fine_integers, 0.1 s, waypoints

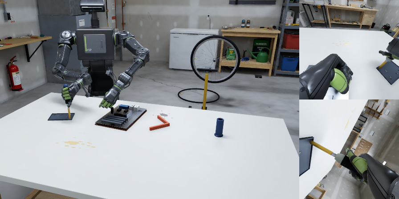R 638 -153 911, 29 -92 -26, 95 31 -6, 0, tips 65 97 78, 21 30 72, 5 29 61, -11 28 57, -27 37 70. L 638 96 857, -17 -62 -77, -98 15 10, 0, tips 21 -44 80, 17 -47 124, 6 -44 74, -10 -40 66, -22 -38 60. Base. Camera 2140 332 1476, -93 4 -36, 4 100 0
63836,-15326,91057,10997,15958,-9166,0,6466,9666,7775,2100,3011,7192,531,2857,6147,-1085,2770,5662,-2726,3732,6992,63807,9644,85724,16727,-18772,4911,0,2146,-4409,8043,1735,-4698,12406,611,-4353,7430,-1028,-4009,6559,-2219,-3849,5956,0,0,0

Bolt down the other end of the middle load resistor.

64202,-15285,91093,10855,16013,-9056,50,6498,9558,8041,2125,2980,6953,545,3068,5890,-1085,2885,5333,-2745,3874,6806,63800,9555,85740,16736,-18777,4894,0,2151,-4410,8032,1688,-4688,12398,616,-4344,7495,-1031,-4009,6449,-2218,-3844,5955,-6,32,3
